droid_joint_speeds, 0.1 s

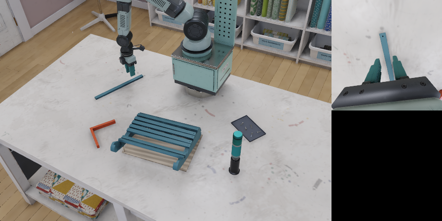R joints 68 46 -1 125 2 9 -47, 135 -381 69, 0 0 -100, 41 91 0, 34. Camera 1338 677 1272, -59 -41 -69, -51 85 -7

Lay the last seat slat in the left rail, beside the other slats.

[0.00, 0.10, 0.00, -0.03, 0.00, -0.07, 0.00, 0.64]
